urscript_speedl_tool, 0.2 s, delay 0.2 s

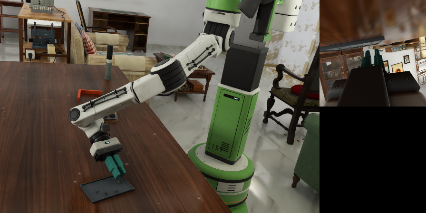R -56 590 879, 59 47 -66, 75 0 66, 12. Base. Camera 629, 5 36 93, 99 -13 0

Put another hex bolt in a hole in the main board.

speedl(in_tool([0.021, 0.000, 0.010, 0.03, 0.00, 0.02]), a=5)
rq_move(222)
set_base([0.000, 0.000, 0.00])
